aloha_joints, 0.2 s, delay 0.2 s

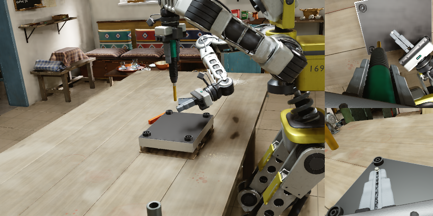R joints 83 27 -124 132 -16 -82 -66, 412 -12 151, 87 40 -30, 40 -91 -5, 2. L joints 126 18 -102 86 -56 94 28, 420 41 365, 0 1 -100, -61 -80 0, 31. Torso joints 385. Base. Camera 217 1303 647, 19 -92 -34, -98 -17 -7
[2.204, 0.306, -1.774, 1.494, -0.975, 1.633, 0.491, 0.28, 1.445, 0.475, -2.169, 2.299, -0.283, -1.431, -1.154, 0.01, 0.385, 0.000, 0.000, 0.000]

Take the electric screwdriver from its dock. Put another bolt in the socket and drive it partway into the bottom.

[2.205, 0.307, -1.772, 1.493, -0.974, 1.635, 0.491, 0.00, 1.439, 0.443, -2.182, 2.293, -0.305, -1.459, -1.187, 0.00, 0.385, 0.000, 0.000, 0.000]
